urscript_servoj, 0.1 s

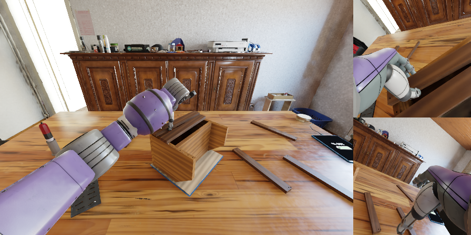R joints 29 73 15 122 55 -49 35, 539 -350 302, 51 13 -85, 86 0 52, 96, tips 15 -12 123, 21 106 124, 4 106 125, -13 107 122. L joints 101 19 -51 64 20 -101 82, 701 208 211, 10 -6 -99, -55 -83 -1, 30, tips 15 -24 124, 23 -69 126, 5 -69 125, -10 -44 55. Torso joints 391. Base. Head 15 28. Camera 187 24 539, 86 23 -47, 26 -97 0
servoj([0.5131, 1.2712, 0.2681, 2.1372, 0.9530, -0.8530, 0.6093]) # right
rq_move(0) # right
set_thumb([0.015, -0.012, 0.123]) # right
set_index([0.021, 0.106, 0.124]) # right
set_middle([0.004, 0.106, 0.125]) # right
set_ring([-0.013, 0.107, 0.122]) # right
servoj([1.7699, 0.3302, -0.8919, 1.1207, 0.3505, -1.7579, 1.4266]) # left
rq_move(175) # left
set_thumb([0.015, -0.024, 0.124]) # left
set_index([0.023, -0.069, 0.126]) # left
set_middle([0.005, -0.069, 0.125]) # left
set_ring([-0.010, -0.044, 0.055]) # left
set_torso([0.391])
set_base([0.000, 0.000, 0.0000])
set_head([0.2611, 0.4838])

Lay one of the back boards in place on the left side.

servoj([0.5122, 1.2708, 0.2692, 2.1374, 0.9533, -0.8530, 0.6087]) # right
servoj([1.7688, 0.3297, -0.8905, 1.1148, 0.3562, -1.7532, 1.4156]) # left
rq_move(214) # left
set_thumb([0.018, -0.061, 0.109]) # left
set_index([0.021, -0.049, 0.119]) # left
set_middle([0.005, -0.050, 0.118]) # left
set_base([0.000, 0.000, 0.0002])
